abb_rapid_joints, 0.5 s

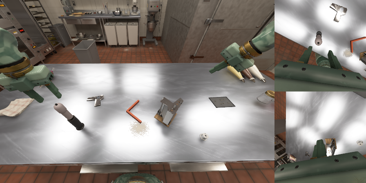R joints 113 68 -95 86 -98 87 35, 566 -389 311, 34 33 -88, -60 -65 -47, 0. L joints 123 75 -100 120 -119 120 23, 398 351 297, 0 -1 -100, 33 -94 1, 54. Torso joints 300. Base. Head 0 46. Camera 161 0 576, 69 0 -72, 0 -100 0
T_ROB_R: MoveAbsJ [112.7,67.8,-95.1,86.0,-98.2,86.7,35.2], vmax, fine, tool0;
T_ROB_R: g_MoveTo 0.0;
T_ROB_L: MoveAbsJ [123.1,74.8,-100.5,119.8,-118.9,120.4,23.3], vmax, fine, tool0;
T_ROB_L: g_MoveTo 53.7;
Set_torso [299.8];
Set_base [0.0,0.0,0.0];
Set_head [0.0,46.2];

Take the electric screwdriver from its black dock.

T_ROB_R: MoveAbsJ [112.8,67.8,-95.1,86.1,-98.3,86.7,35.3], vmax, fine, tool0;
T_ROB_R: g_MoveTo 0.1;
T_ROB_L: MoveAbsJ [123.6,75.2,-101.0,119.2,-120.0,121.9,21.2], vmax, fine, tool0;
Set_base [0.0,0.1,0.0];
Set_head [-0.1,46.3];
